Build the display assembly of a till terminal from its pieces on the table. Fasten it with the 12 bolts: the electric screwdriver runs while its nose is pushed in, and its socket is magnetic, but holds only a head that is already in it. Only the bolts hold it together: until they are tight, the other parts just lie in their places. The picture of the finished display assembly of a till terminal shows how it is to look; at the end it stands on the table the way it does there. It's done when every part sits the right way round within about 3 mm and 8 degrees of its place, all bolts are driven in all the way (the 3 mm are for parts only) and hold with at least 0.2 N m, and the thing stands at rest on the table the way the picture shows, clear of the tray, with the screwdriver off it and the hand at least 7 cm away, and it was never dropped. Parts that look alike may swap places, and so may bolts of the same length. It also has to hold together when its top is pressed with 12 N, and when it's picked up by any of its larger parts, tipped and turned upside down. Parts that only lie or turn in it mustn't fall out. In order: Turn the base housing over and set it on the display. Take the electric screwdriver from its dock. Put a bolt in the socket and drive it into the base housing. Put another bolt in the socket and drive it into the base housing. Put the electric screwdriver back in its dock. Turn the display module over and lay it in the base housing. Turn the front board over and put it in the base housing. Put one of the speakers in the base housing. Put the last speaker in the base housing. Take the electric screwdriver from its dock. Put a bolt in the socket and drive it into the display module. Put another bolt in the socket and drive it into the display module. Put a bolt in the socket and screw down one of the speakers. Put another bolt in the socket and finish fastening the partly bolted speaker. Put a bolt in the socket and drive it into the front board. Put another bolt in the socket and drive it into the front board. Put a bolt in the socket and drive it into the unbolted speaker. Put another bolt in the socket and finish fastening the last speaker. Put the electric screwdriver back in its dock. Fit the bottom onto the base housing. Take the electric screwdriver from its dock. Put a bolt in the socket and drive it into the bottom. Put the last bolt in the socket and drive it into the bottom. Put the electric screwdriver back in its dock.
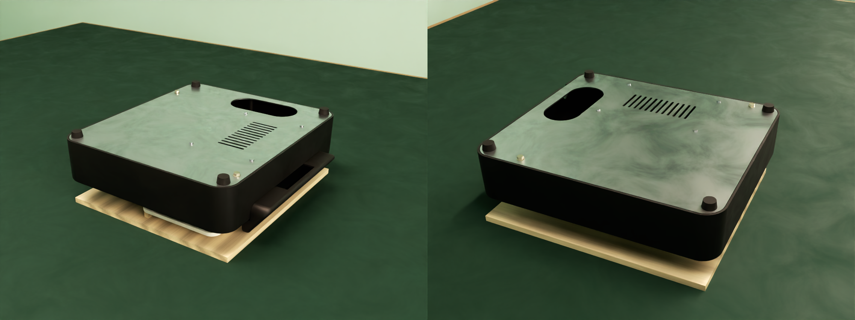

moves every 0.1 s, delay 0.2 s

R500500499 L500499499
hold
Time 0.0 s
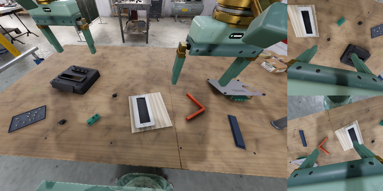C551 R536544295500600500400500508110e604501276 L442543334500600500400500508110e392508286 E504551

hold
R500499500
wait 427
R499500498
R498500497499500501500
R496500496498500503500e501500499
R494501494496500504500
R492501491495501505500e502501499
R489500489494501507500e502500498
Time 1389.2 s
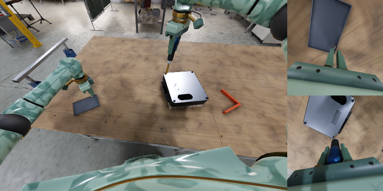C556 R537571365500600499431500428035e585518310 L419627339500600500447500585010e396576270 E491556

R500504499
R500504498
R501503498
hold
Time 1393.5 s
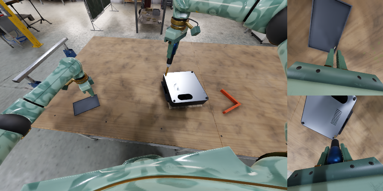C556 R537576365501600500431500428035e585521311 L419627339500600500447500585010e396576271 E491556

hold
hold
hold
R501506499
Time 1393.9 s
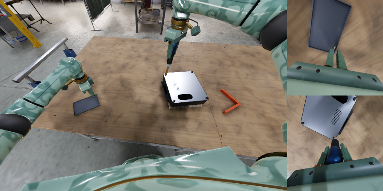C556 R537576365501600499431500428035e586524312 L419627339500600500447500585010e396576271 E491556

hold
hold
hold
hold
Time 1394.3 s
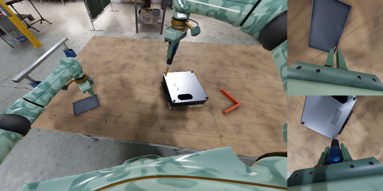C556 R537577365500600500431500428035e586524312 L419627339500600500447500585010e396576271 E491556

hold
hold
hold
R500506500
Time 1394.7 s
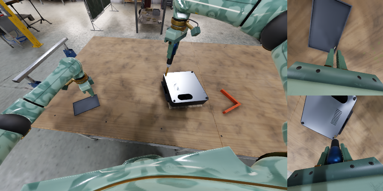C556 R537577365500600500431500428035e586524312 L419627339500600500447500585010e396576271 E491556

hold
hold
hold
hold
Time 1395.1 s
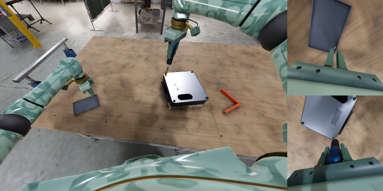C556 R537577365501600499431500428035e586525312 L419627339500600500447500585010e396576271 E491556

hold
hold
hold
L500500500501501501500
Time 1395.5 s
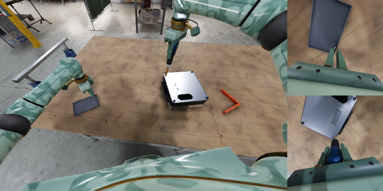C556 R537577365501600499431500428035e586525312 L419627339500600500447500585010e396576271 E491556

L500501499504504502500
L499503498507507504500
L498503497509507505500
L499503497509507504500
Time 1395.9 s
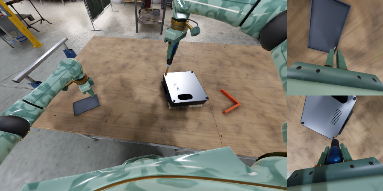C556 R537577365501600499431500428035e586525312 L419628339498600504451496587010e395577270 E491556

L499503497507506503500
L500504498503504502500
L499505499
L500505500
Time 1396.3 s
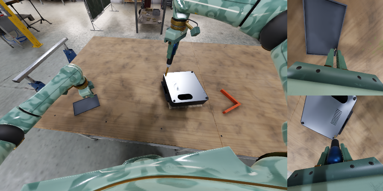C555 R537577365501600499431500428035e586525312 L418629337493599515460483590010e392579264 E491556

L500505500
L500504500
hold
hold
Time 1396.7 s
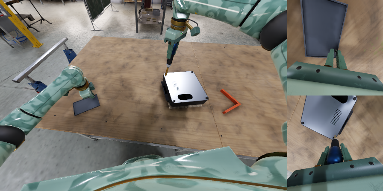C556 R537577365501600499431500428035e586525312 L418631337493599515460483590010e392580263 E491556

hold
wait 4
L500500501500500500497
hold
hold
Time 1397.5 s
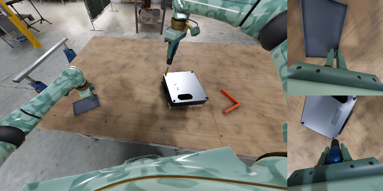C556 R537577365501600499431500428035e586525312 L418631337493599515460483590010e392581263 E491556

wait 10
L501499500
L501496500
L501494500
L500495498
